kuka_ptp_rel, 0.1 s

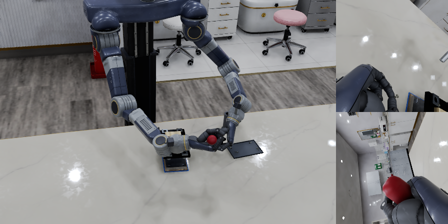R joints -3 48 -14 38 120 -56 31, 669 64 311, -8 79 61, 80 42 -43, 0, tips 35 63 103, 20 36 71, 5 36 68, -9 32 63, -22 31 60. L joints 70 41 -90 82 86 -49 40, 501 124 84, -11 -92 -38, -87 -10 49, 0, tips 18 -40 106, 19 -52 108, 6 -45 63, -10 -43 56, -22 -41 51. Torso joints 590. Base. Camera 1620 -558 1149, -76 32 -57, 38 93 2

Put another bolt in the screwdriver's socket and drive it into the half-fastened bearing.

R: PTP_REL {A1 -0.02, A2 0.04, A3 0.01, A4 -0.11, A5 0.02, A6 -0.02, A7 -0.05}
L: PTP_REL {A1 0.21, A2 -0.81, A3 -0.48, A4 0.75, A5 -1.51, A6 0.63, A7 5.29}
